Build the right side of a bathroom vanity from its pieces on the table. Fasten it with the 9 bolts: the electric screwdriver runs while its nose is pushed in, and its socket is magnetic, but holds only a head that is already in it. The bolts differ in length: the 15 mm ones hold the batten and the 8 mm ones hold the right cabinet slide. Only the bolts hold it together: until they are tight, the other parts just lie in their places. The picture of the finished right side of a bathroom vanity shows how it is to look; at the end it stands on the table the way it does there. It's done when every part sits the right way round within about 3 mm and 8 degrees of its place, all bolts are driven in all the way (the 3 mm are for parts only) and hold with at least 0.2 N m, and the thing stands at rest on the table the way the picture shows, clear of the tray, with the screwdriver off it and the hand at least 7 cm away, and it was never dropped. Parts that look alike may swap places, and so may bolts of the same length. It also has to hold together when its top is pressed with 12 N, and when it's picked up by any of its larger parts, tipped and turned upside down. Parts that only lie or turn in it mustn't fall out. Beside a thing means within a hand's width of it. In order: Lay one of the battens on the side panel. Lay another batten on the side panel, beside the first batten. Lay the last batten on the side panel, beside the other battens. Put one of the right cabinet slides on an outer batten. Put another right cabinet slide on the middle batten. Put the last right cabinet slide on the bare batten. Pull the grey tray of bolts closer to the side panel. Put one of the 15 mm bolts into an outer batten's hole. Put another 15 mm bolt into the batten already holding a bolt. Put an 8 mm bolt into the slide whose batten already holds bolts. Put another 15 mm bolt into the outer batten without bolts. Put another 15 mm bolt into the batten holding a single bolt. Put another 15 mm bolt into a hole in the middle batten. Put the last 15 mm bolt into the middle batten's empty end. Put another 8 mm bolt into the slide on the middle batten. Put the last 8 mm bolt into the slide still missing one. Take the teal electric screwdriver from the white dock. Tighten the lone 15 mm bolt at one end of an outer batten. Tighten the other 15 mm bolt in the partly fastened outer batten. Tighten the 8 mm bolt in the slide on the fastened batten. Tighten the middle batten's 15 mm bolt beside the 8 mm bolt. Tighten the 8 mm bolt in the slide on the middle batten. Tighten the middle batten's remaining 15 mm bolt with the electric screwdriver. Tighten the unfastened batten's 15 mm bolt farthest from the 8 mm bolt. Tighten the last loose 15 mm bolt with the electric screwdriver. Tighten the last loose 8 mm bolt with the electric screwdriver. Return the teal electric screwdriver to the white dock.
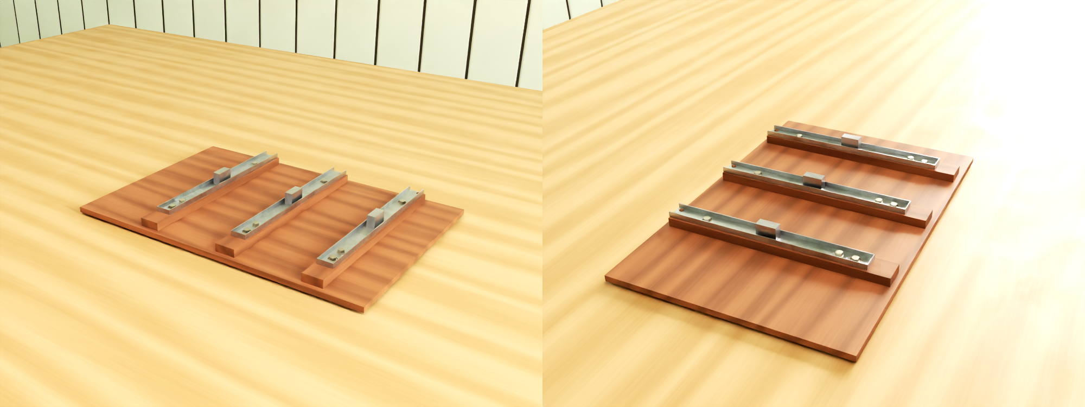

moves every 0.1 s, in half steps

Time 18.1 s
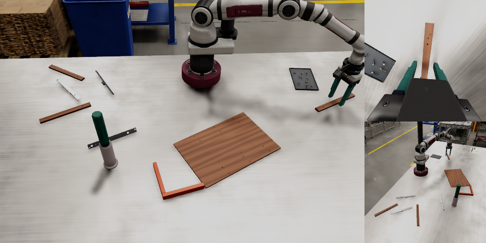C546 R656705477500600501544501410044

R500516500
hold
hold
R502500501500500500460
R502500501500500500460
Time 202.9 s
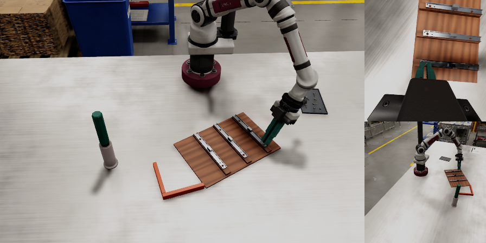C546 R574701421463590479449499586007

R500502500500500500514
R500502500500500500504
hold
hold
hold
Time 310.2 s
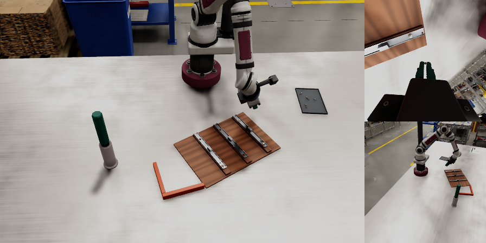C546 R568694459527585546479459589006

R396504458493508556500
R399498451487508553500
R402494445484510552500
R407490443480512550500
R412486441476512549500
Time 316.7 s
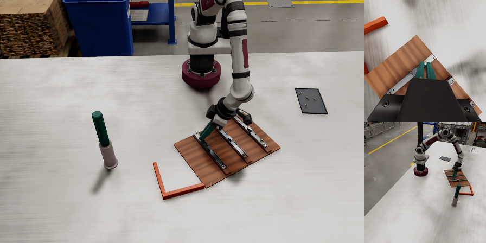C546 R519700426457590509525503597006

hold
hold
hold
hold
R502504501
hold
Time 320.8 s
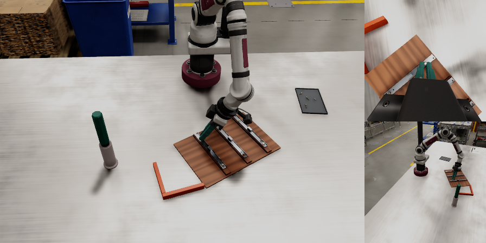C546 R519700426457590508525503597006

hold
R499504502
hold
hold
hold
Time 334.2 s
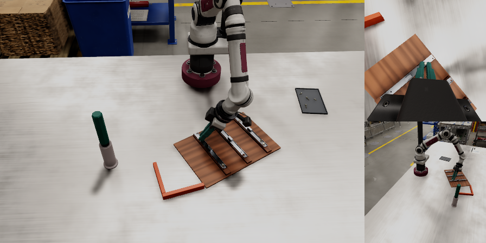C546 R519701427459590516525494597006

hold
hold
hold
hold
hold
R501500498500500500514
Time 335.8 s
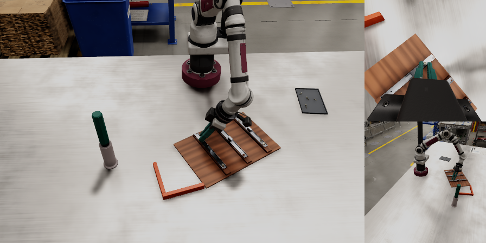C546 R519701426459590516525494597010

hold
hold
hold
hold
hold
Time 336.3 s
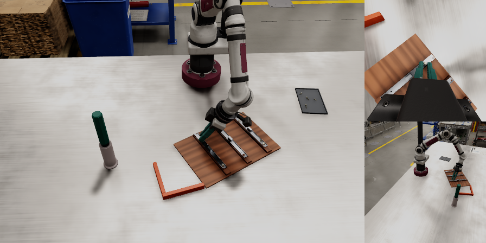C546 R519701426459590516525494597010

hold
hold
hold
hold
hold
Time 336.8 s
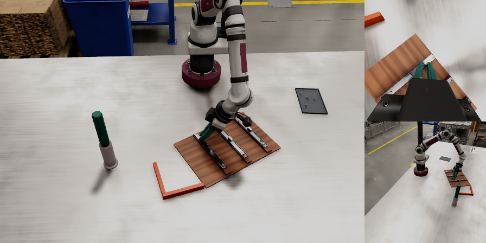C546 R519701426459590516525494597010

hold
hold
hold
hold
hold
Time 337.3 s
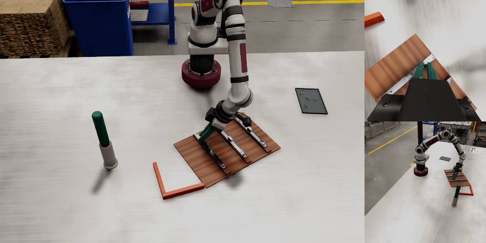C546 R519701426459590516525494597010

hold
hold
hold
hold
hold
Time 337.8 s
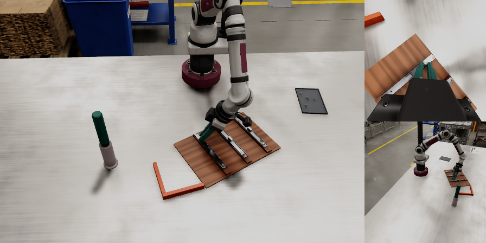C546 R519701426459590516525494597010

hold
hold
hold
hold
hold
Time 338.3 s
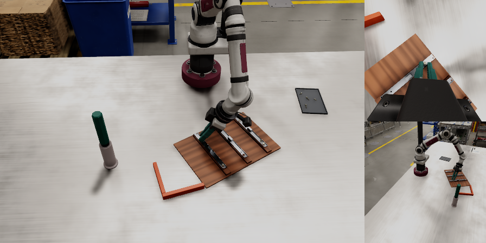C546 R519701426459590516525494597010

hold
hold
hold
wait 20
R502490501
R504474500500498500500
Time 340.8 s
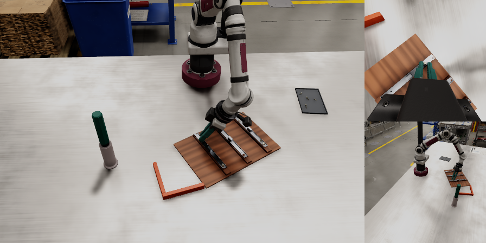C546 R520700426459590516525494597010

R522460499502490496500
R549456498505478494511
R573466498509466491500
R590486499509456489500
R598500502510452487500
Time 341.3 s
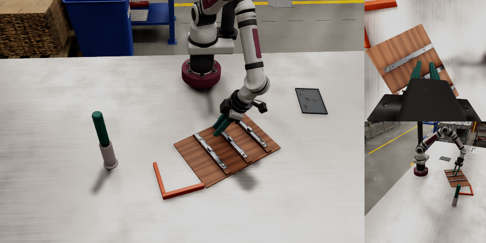C546 R534692426462592511502489599021

R598506506510450487500
R598510511508450486500
R598510515508450486500
R601508523510450487500
R604506527510450487500
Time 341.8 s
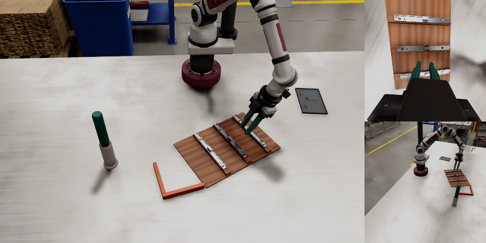C546 R559693429468595503458483589021

R603506530510450487500
R595504533508450486500
R593502537508450486500
R594502544508450488500
R592504550509452489500
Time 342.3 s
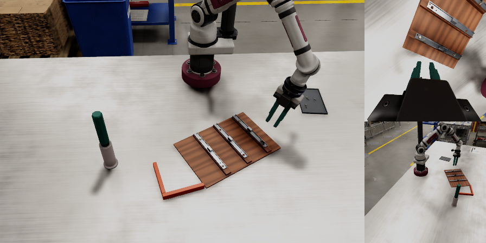C546 R584694438477597498422483560021

R587502554509452489500
R583502559507450490500
R582504563507450490500
R580506566507450490500
R576506569509452491500
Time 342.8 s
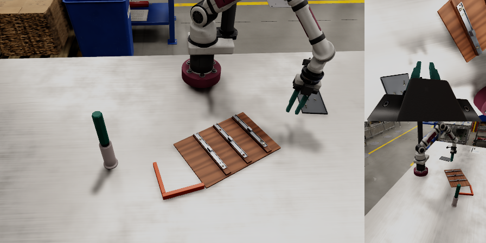C546 R606695453486599496403488520021

R571504571509452491500
R570504573507452490500
R567504576507452490500
R561506580507454490500
R552512576507456490500
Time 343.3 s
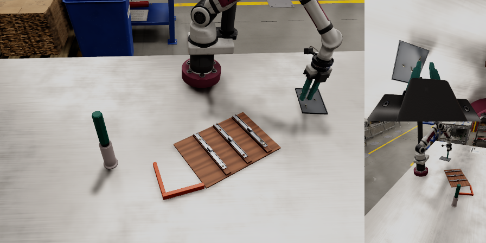C546 R623696472495600497403495478021

R542520569506462492500
R530528551503472493500
R516534527502484496500
R506526511
R503512503
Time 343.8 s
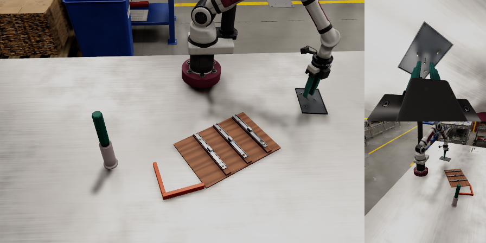C546 R630702483499600499409499458021

hold
hold
hold
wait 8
R500502500
R499508502500496500500
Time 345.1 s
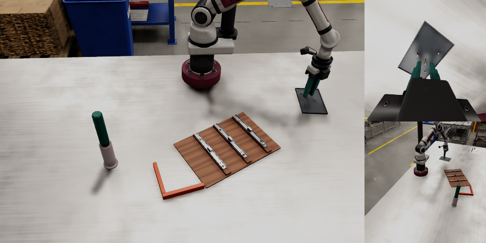C546 R630703483500600499409499458021

R497514501500492500500
R497518501500492500500
R500516500
R500510500
R500504500
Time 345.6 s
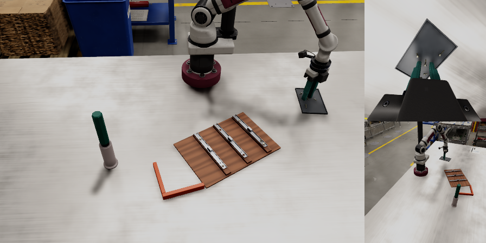C546 R630706483500600499411499454021

hold
R500500500500500500479
hold
hold
hold
hold
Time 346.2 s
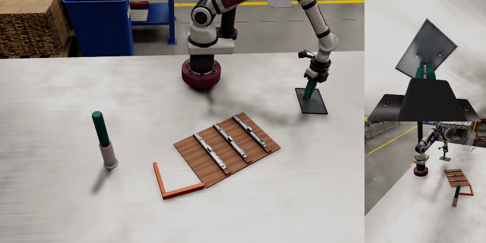C546 R630706483500600499411500454007

hold
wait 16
R498492499500498500500
R496474498500496500500
R491460490500484500500
R482458477500462500500
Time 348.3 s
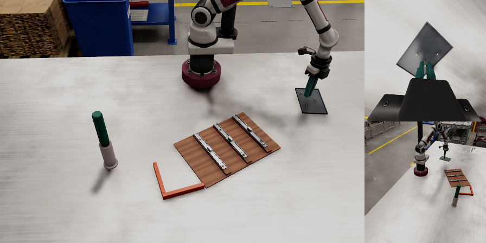C546 R628700482501600499415500447007

R471468467502444501500
R463486464501434503500
R462500463499432502500
R465504465497432501500
R466504467497432501500
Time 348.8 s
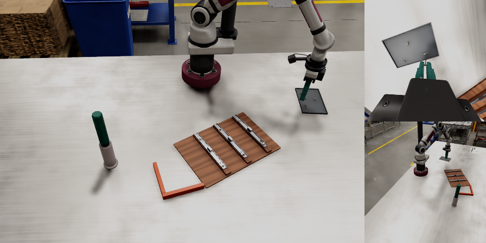C546 R619698473501600500459500409007

R464502468499432502500
R461504470500434500500
R460510471500434500500
R467520476499444502500
R477532483499462502500
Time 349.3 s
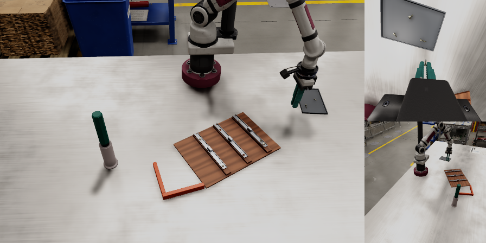C546 R610701466500600501513501401007

R489536491497480501500
R495532496498494499500
R498520499500500500515
R500508500
hold
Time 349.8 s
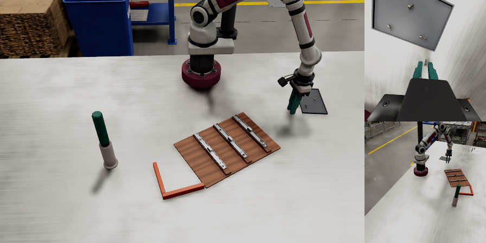C546 R609707466500600501518501402021

hold
hold
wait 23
R500494500502502501500
R500484500504510500500
R498480499510522502500
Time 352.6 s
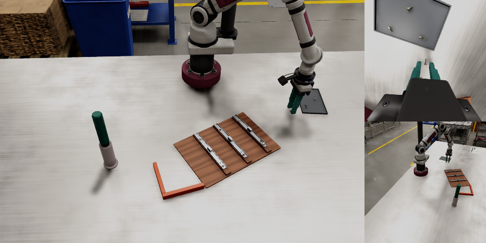C546 R609705466500600502515502401022

R500484500518540504500
R500492500524552506500
R500494500528556506500
R502494501528558506500
R504494502528560506500
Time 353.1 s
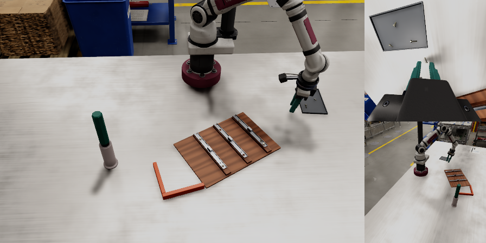C546 R609702466502597525466524409022

R504494502528558506500
R501496503528558506500
R501498503528558506500
R500500500528558506500
R500500500528558506500
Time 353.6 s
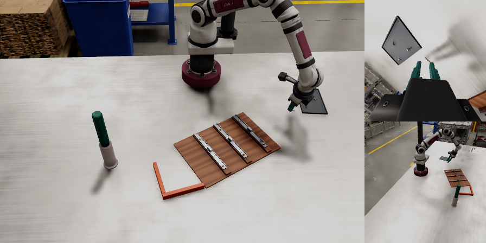C546 R610701466515589544425539447022

R498498499528560506500
R498498499528558506500
R500498500528558506500
R502500501528558506500
R500500500529558504500
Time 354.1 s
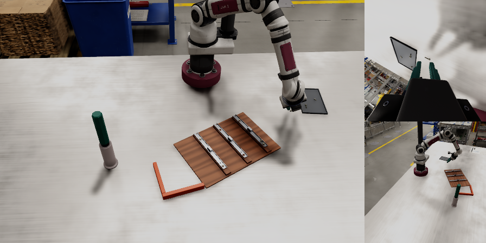C546 R610701466536578552409540502022

R501500498529558504500
R502500496529558504500
R501500498529558504500
R501500498529558504500
R500500500529560504500
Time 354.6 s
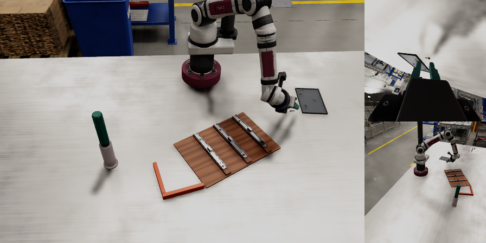C546 R610701465557568546421531553022

R500502500527558503500
R501502503527558503500
R502504501527558503500
R502504501526558501500
R503504499524556500500
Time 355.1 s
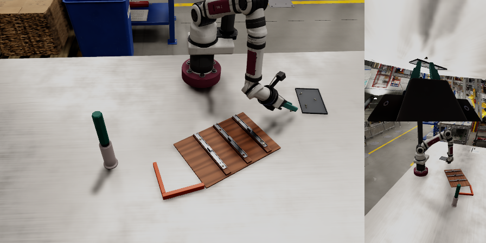C546 R610702465577560524464509593022

R501502498522548501500
R500502500517536501500
R500500500511522500500
hold
hold
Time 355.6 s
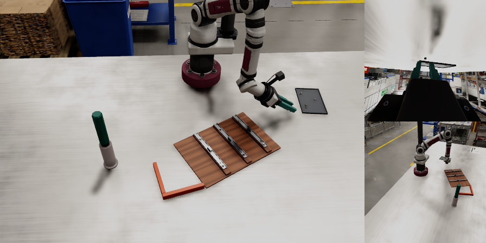C546 R610702465580558512486499599022

hold
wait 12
R500502500
R498510499
R497516501
R498516499
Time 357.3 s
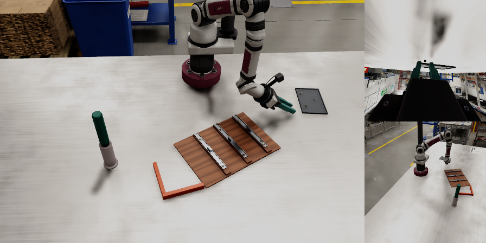C546 R610705465580558512486499599022

R498512499
hold
hold
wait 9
R498502499499500502479
hold
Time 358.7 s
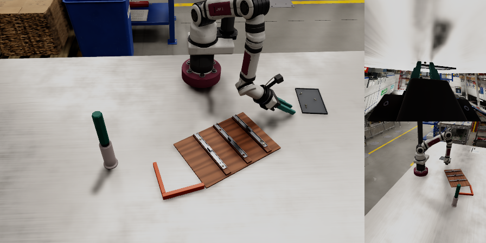C546 R610705465581558512486499599018

hold
hold
hold
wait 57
R499490502
R499472502497498501500
